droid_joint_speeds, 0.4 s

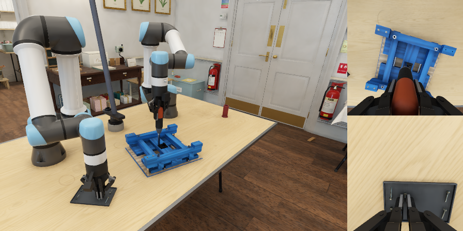R joints -14 9 135 144 89 -145, 478 -385 30, 0 1 -100, -76 -65 0, 6. L joints 37 7 102 108 90 37, 397 0 222, 0 1 -100, 0 100 1, 36. Camera 1106 -685 624, -62 69 -38, 73 68 4

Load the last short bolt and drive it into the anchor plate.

[0.00, 0.01, 0.01, 0.01, 0.00, 0.00, 0.91, 0.00, 0.00, 0.00, 0.00, 0.00, 0.00, 0.99]
